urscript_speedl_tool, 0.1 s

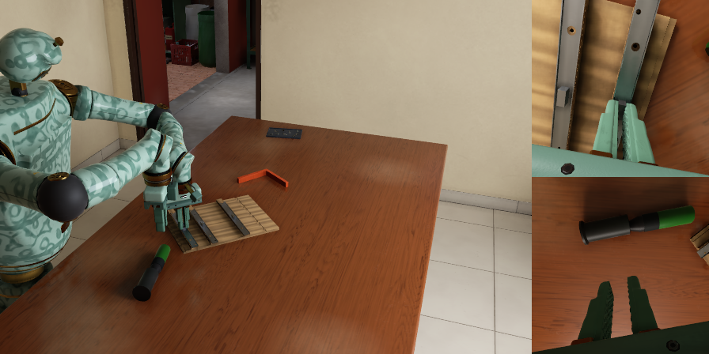R -255 743 1208, 0 100 0, 5 0 100, 17. L -243 900 1462, 0 100 0, -90 0 -43, 7. Base. Camera 937, 0 45 89, 100 -1 0

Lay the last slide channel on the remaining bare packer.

speedl(in_tool([0.000, 0.000, 0.000, 0.00, 0.00, 0.00]), a=5) # right
rq_move(215) # right
speedl(in_tool([0.000, 0.000, 0.020, 0.00, 0.00, 0.00]), a=5) # left
rq_move(255) # left
set_base([0.000, 0.000, 0.00])
